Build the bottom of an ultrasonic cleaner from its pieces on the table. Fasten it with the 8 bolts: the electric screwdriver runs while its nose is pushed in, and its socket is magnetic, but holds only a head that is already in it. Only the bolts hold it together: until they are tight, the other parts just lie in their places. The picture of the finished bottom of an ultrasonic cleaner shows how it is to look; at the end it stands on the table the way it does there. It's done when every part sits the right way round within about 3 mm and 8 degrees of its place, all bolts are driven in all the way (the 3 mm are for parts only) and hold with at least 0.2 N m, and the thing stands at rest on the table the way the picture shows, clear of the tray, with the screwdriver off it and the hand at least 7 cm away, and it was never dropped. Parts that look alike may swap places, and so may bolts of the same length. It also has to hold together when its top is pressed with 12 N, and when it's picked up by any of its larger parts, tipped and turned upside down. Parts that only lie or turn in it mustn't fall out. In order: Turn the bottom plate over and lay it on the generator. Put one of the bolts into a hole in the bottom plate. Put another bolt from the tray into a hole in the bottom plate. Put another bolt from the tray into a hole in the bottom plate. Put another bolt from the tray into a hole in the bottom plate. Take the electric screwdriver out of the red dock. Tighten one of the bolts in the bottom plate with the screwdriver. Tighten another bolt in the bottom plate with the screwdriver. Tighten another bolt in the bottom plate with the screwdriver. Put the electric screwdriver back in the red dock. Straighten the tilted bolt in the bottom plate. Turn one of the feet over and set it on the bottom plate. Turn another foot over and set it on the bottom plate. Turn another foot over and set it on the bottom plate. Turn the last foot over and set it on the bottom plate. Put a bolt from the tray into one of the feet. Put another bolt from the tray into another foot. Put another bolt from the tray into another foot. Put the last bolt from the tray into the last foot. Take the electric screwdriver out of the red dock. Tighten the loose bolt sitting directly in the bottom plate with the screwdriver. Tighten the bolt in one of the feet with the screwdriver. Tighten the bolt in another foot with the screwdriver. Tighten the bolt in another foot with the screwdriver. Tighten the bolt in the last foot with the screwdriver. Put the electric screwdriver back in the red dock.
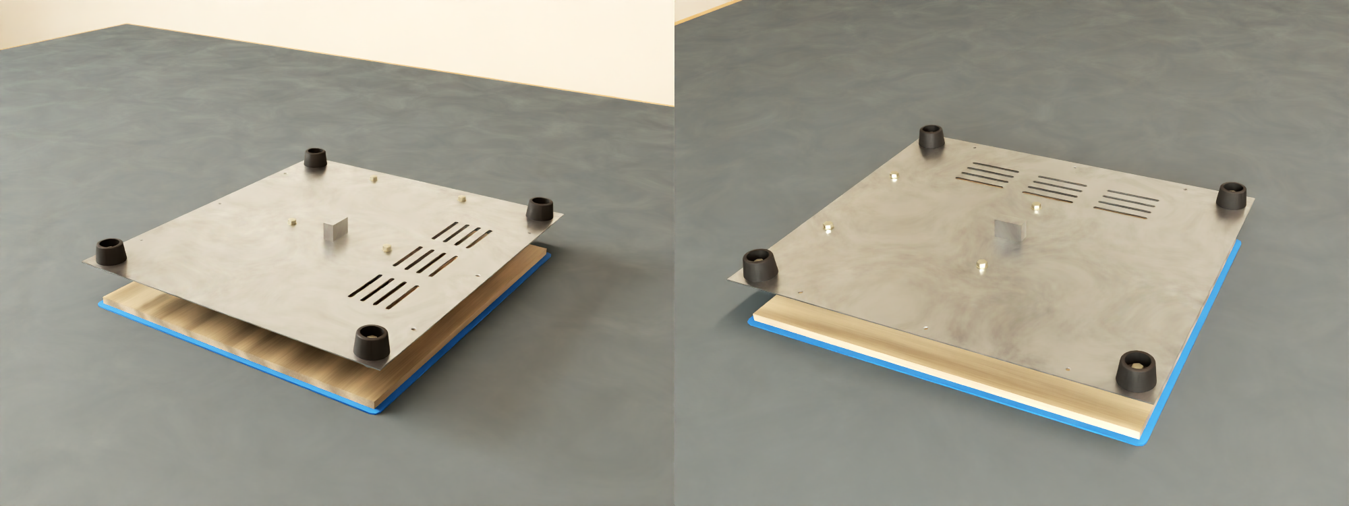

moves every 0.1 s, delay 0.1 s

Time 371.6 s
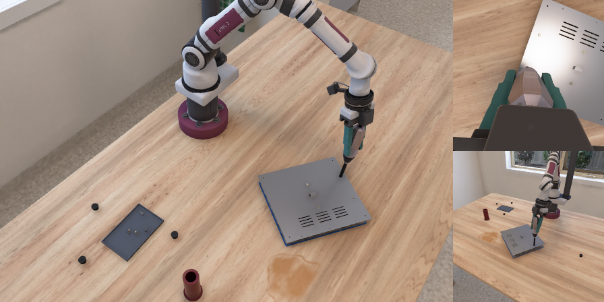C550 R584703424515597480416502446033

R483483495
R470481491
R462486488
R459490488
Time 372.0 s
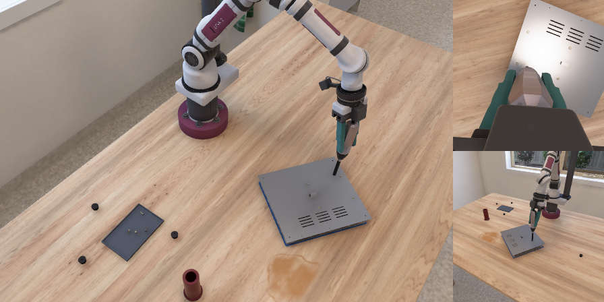C550 R576697421515597480416503446033

R460493489
R466494490
R476497493
R485499496
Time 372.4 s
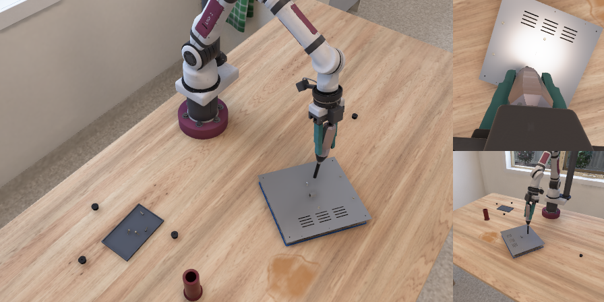C550 R560695417515597480416503446033

R493500498
hold
hold
hold
hold
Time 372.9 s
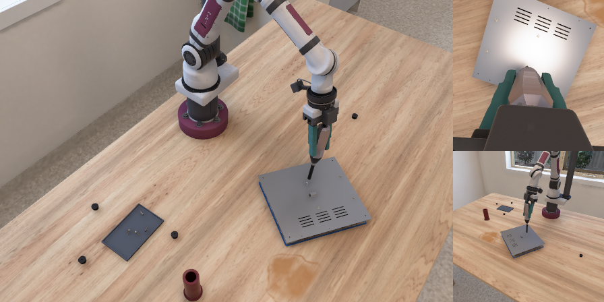C550 R559695416515597480416502446033

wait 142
R499494499
R498486497
R491481490500502500500
R481483478501505501500
R471487468502507501500
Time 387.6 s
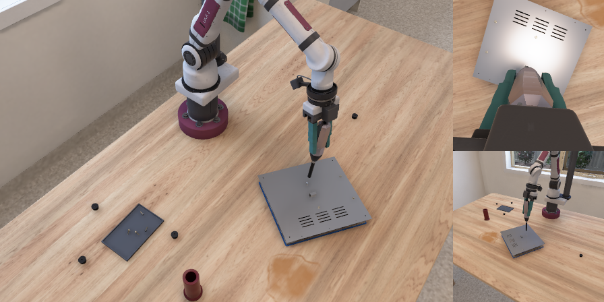C550 R557690414515597480415502447033

R465492463501508502500
R462494462500508503500
R462495462501508502500
R462495462501509502500
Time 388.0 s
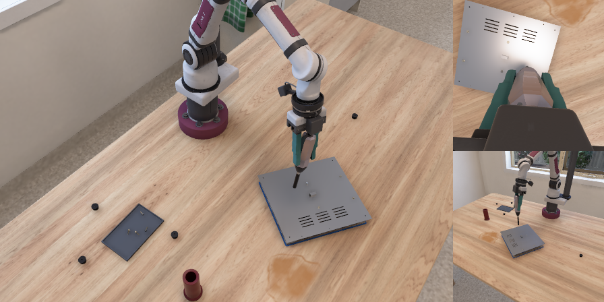C550 R544687401511598482410502456033

R462496462501509502500
R462497462500509501500
R461497461500509501500
R461497461500508501500
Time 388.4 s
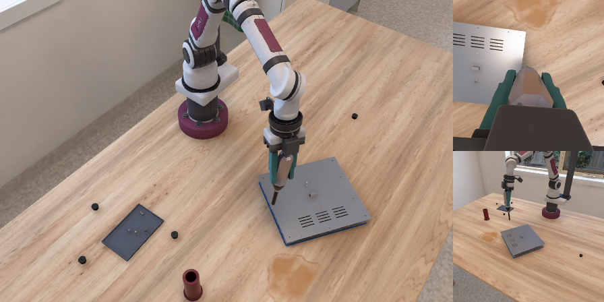C550 R528685386508598483405502467033

R461497462500508501500
R461496463499508501500
R461495463499508500500
R462495463499508500500
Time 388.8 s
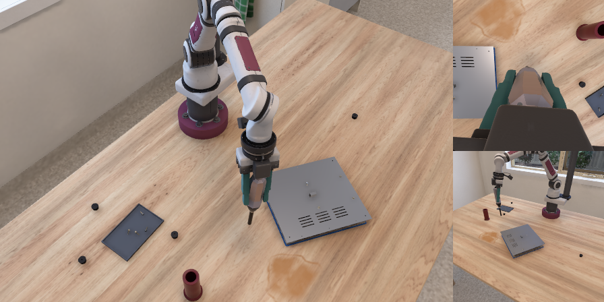C550 R512684370505598483402501479032

R461497463498508500500
R460498463497508500500
R459497462497509500500
R459497463497508500500
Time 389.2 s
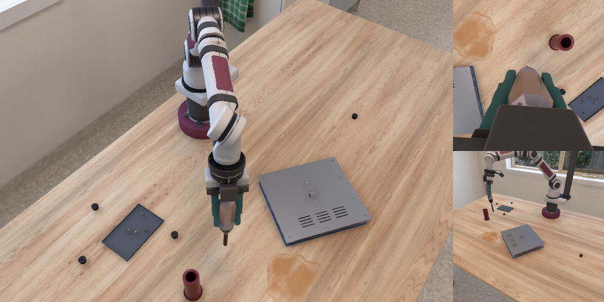C550 R496683356504598482401502489033

R460500466497508500500
R467504474497506500500
R479508484497504500500
R489509492498502500500
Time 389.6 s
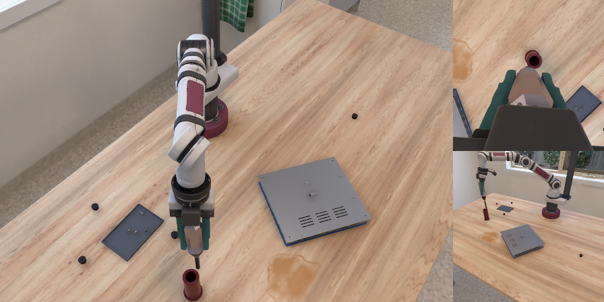C550 R480683342502598478400502500033

R496505497
hold
hold
hold
hold
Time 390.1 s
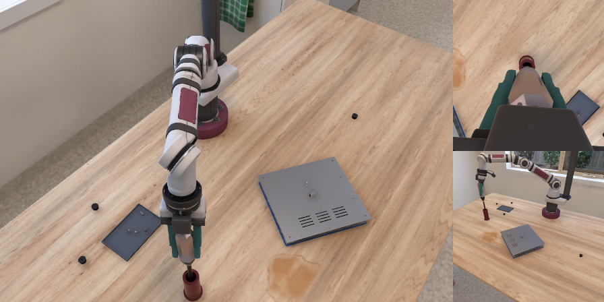C550 R478686341502597477400502502033

R500499500
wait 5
R500501500
R500508501
R500517502
R500524501
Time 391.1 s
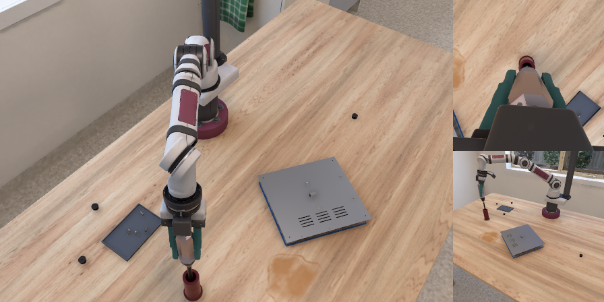C550 R478688341502597477400502502033

R500529501
R500532501
R500531501
R500525501
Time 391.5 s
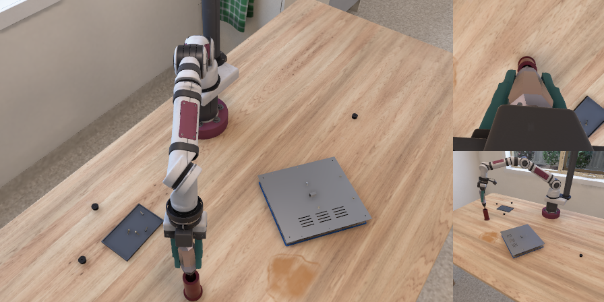C550 R478701341502597477400502502033

R500517501
R500512500
R500510500500500500521
R500506500
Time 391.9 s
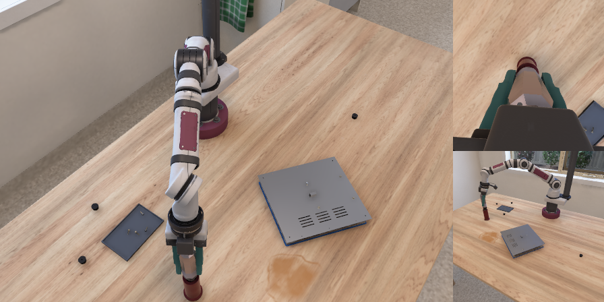C550 R478709341502597477400502502038

hold
hold
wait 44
R500497500
R500489499
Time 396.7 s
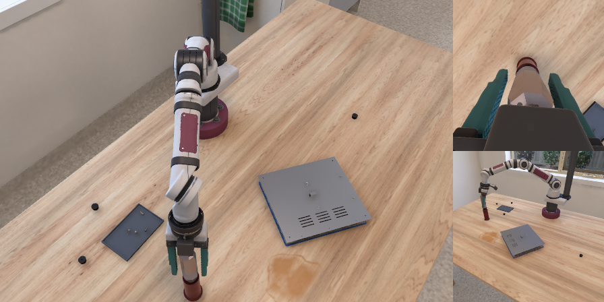C550 R478709342502597477400502502054

R501479499
R501469499
R501463500
R500460500
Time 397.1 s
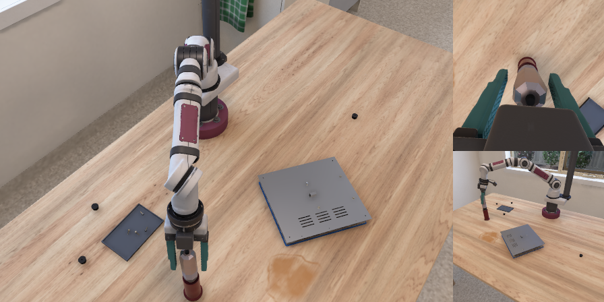C550 R478699341502597477400502502054

R500461500
R501462500501498500500
R505466502501494501460
R512477507501487503460
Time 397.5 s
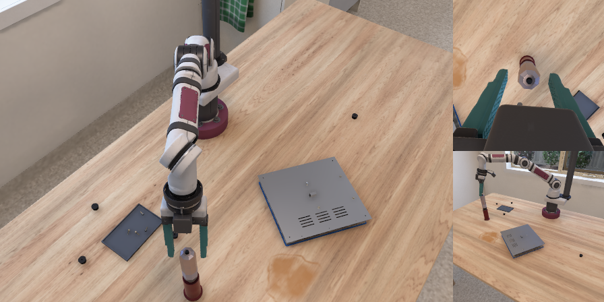C550 R479683341502597477400502500054

R518488513501479505460
R522496517501474505463
R522499519501472505500
R523500521502472505500
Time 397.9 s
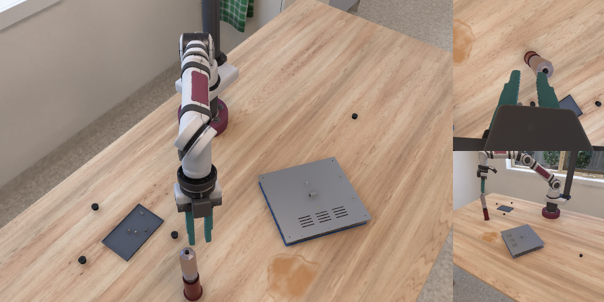C550 R486678346503598478405496470014

R523502522502472505500
R524504524502472505500
R524507526502471505500
R524508527502471504500
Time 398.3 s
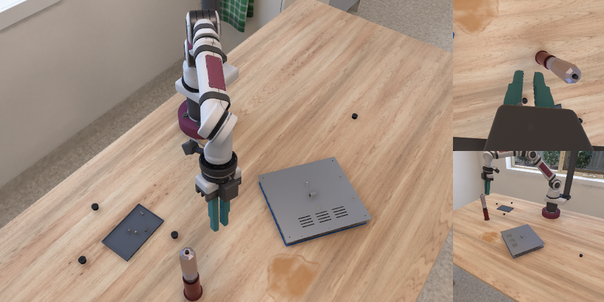C550 R496679354503598481425490435013

R524510527502472504500
R524511526502472504500
R524513525502471503500
R523513524502471503500
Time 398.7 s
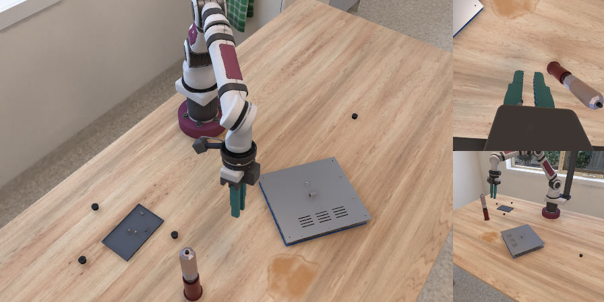C550 R508684365504599485463488408013

R523514524502472503500
R523515523502472503500
R524516523502472503500
R523516524502471503500
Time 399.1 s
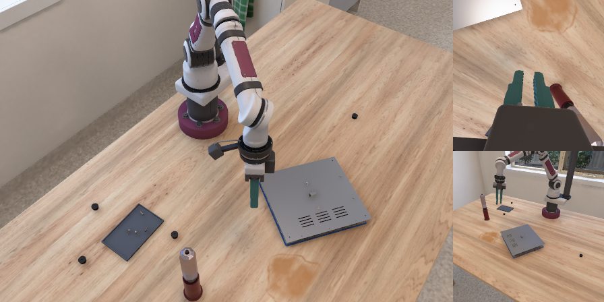C550 R517690373505599488498488401013

R523517524502471503500
R523517524502472502500
R523517524502472502500
R522517523502471502500
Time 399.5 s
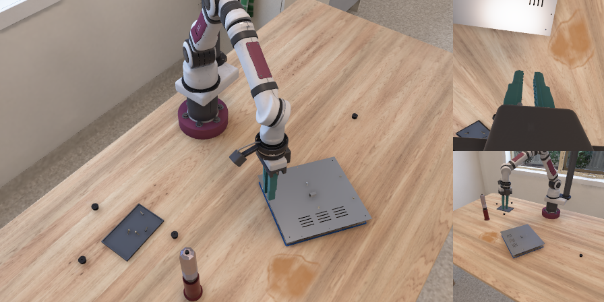C550 R529698384504600493543491410013

R522518523502471502500
R523519523502471502500
R523519523501472502500
R523519523501472502500
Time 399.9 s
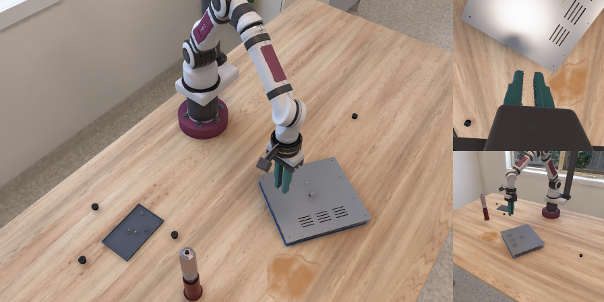C550 R538704392503600496573495432013

R521519523501471502500
R520518522501471502500
R519517522501472502500
R520517522501472501500
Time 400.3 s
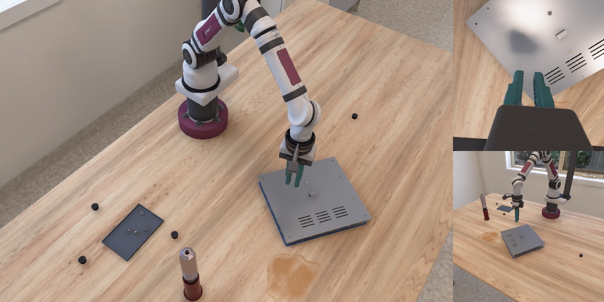C550 R547712402501600497594499467013

R520518522502471501500
R520518522502471502500
R519517522501472502500
R517518520501474501500
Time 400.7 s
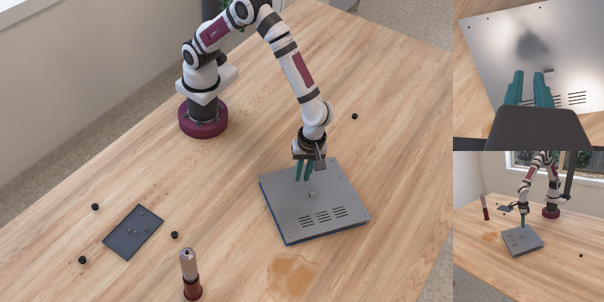C550 R556720412498600499600502508013

R515520517501477500500
R510520511501485500500
R505518506500492500500
R502511502
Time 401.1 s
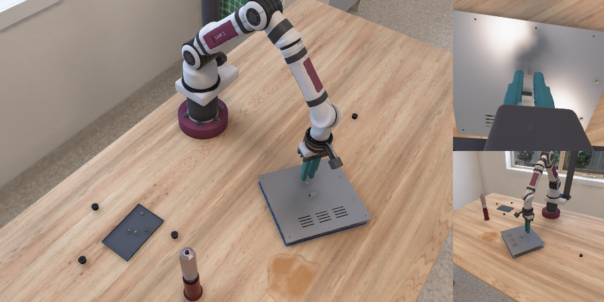C550 R562729418497600499593503536013

hold
hold
hold
hold
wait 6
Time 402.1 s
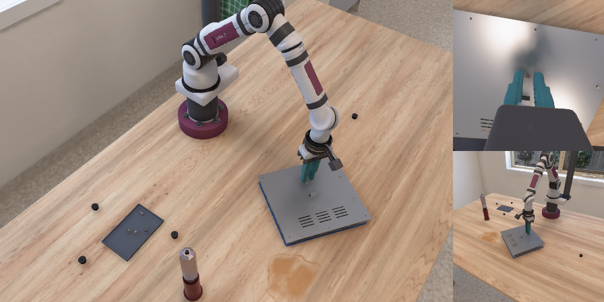C550 R562730419497600499593503536013

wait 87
R500502500
R500506500
R500510500500501500500
R500509499
R500506499
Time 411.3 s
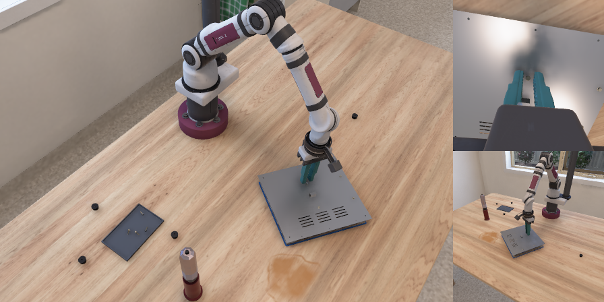C550 R562733419497600499594503535013

R500503500
hold
hold
R500500500500500500487
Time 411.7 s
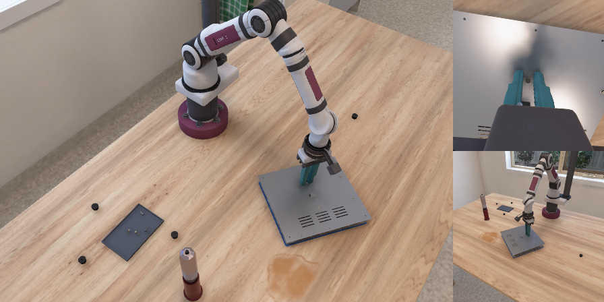C550 R562734418497600499594503535013

hold
hold
hold
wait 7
R500500500501501500500
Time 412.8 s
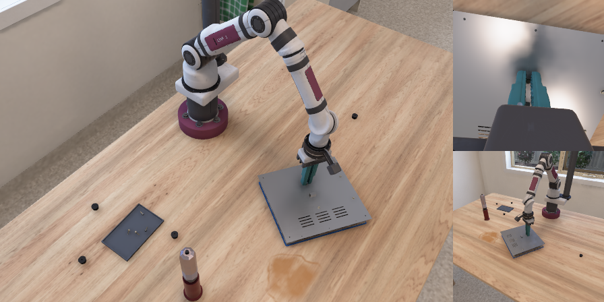C550 R562734418497600499594503535006

R500500500502503500500
R501499499504505501500
R501499499505508502500
R501499500507510502500
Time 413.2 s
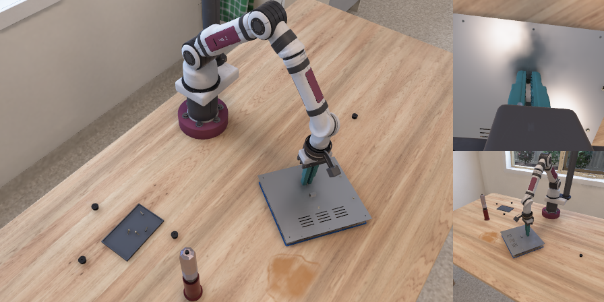C550 R562733418496600504596503529006

R501499500507511502500
R501499500508511501500
R501499499508512501500
R501499499508512501500
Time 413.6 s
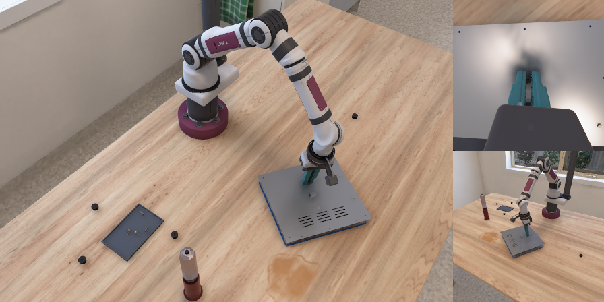C550 R562733417495599515599502515006

R501499499508512501500
R501500499508512500500
R500500499508512499500
R500500500507512499500
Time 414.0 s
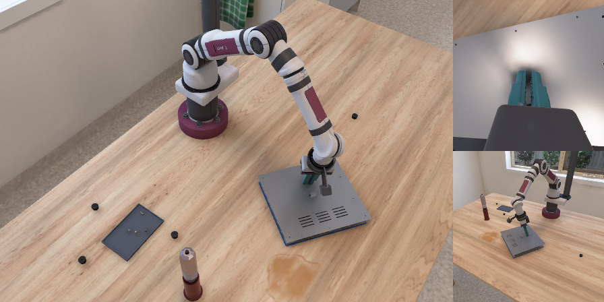C550 R562733417498596528600503498006

R500499500507512499500
R500500500507511499500
R500500500507509499500
R500499500505507499500
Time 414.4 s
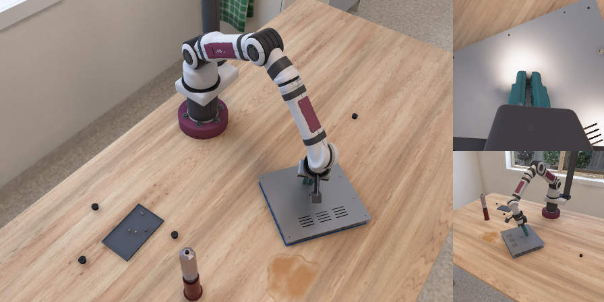C550 R562733416504593537598502482006

R500498500503505499500
R500496500502503499500
R500494500
R500494500
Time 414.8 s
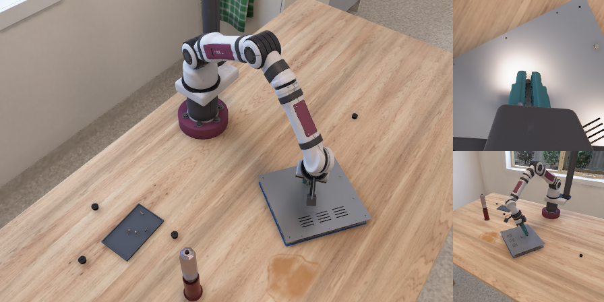C550 R562732416508591541597502476006

hold
hold
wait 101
R501502500
R501503501
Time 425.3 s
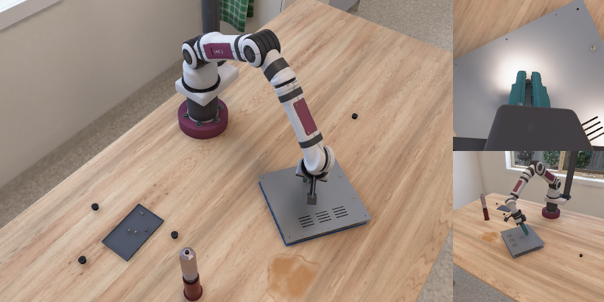C550 R562731416508591541597502476006

R501503501
R500502500
hold
R500501500
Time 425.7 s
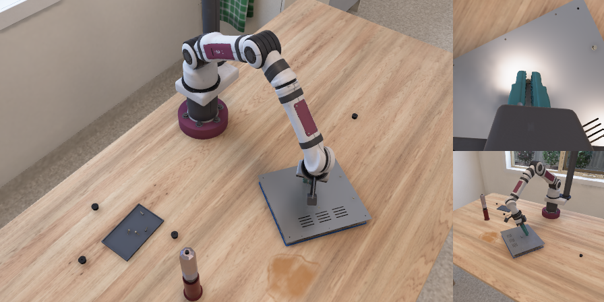C550 R562732416508591541597502476006

R500501500
hold
R500501500
R500501500
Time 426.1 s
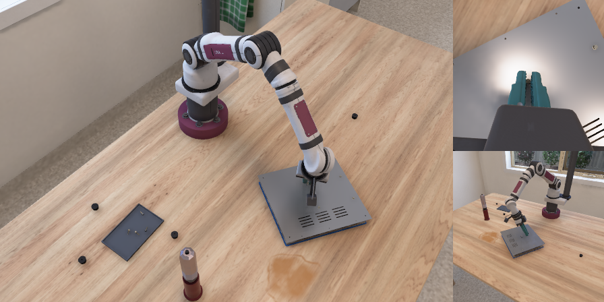C550 R562732416508591541597502476006

R500501500
R500501500
R500502500
R500502500
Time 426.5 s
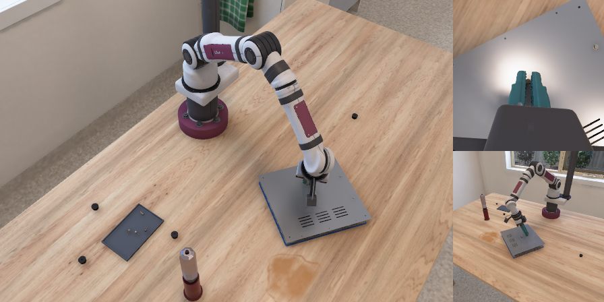C550 R562733416508591541597502476006

R500502500
R500502500
R500502500
hold
R500502500
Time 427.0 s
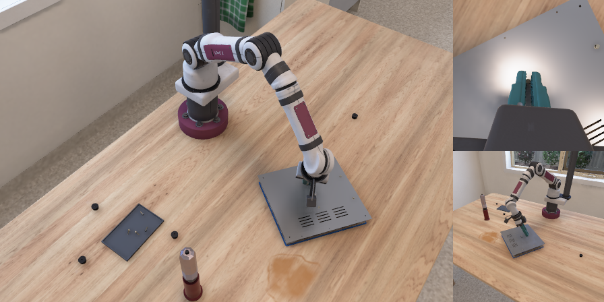C550 R562733416508591541597502476006

hold
hold
hold
hold
hold
hold
R499502500
hold
R499501500
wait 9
R499501500500500501515
R499501500500500501507
hold
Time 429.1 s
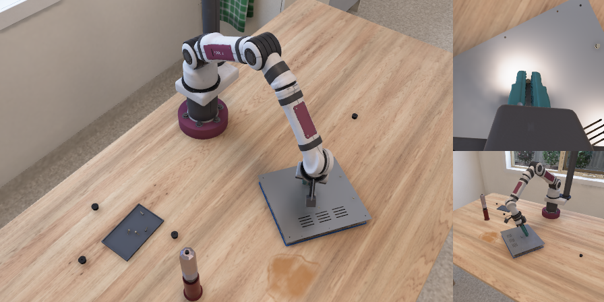C550 R562734416508591541597502476006

hold
hold
hold
hold
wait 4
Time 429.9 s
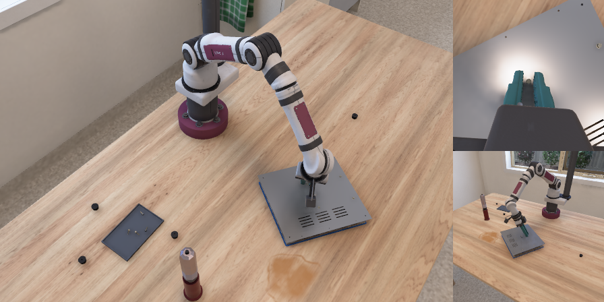C550 R562734416508591541597502476013

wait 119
R502494502
R504487504501500500516
R512485514503499499500
R520488526505499499500
R526492536507498499500
